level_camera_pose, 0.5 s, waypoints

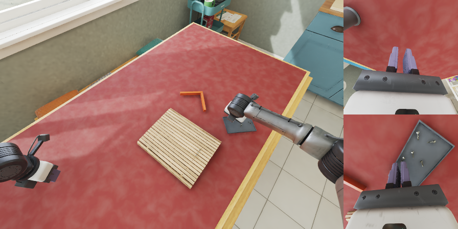R 317 639 395, 26 92 28, 71 1 -70, 6. L -421 551 99, 0 100 0, 99 0 -15, 16. Base. Head 0 58. Camera 680, 0 84 54, 100 0 0
R579660349526592528571501430006 L395638275500600500599500485016 B500500500 E500500

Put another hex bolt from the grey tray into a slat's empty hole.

R579658345537593498499499400000 E499500
